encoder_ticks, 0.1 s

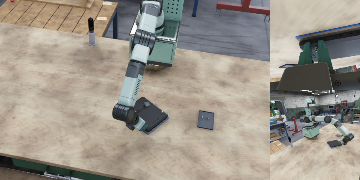R joints -5 82 -13 48 32 84 22, 537 41 37, -47 33 -82, -59 -81 0, 14. Camera 1547 169 1249, -71 -12 -69, -20 98 3
1993,2983,1899,2592,2418,2998,2300,14

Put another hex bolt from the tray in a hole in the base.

1990,2962,1901,2610,2413,3001,2290,22
